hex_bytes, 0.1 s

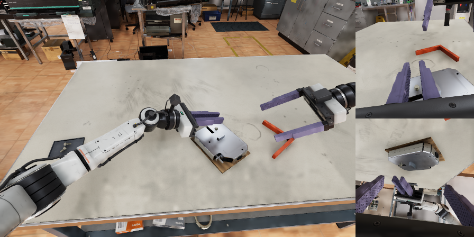R 303 400 393, -85 53 3, -3 0 -100, 128. L 146 443 451, 91 26 31, 33 -6 -94, 19. Base. Camera 1309, 0 70 71, 100 0 0

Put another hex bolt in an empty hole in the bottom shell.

80080080080080080000E7F47FB7CD7FD7DC7EECB9800800800
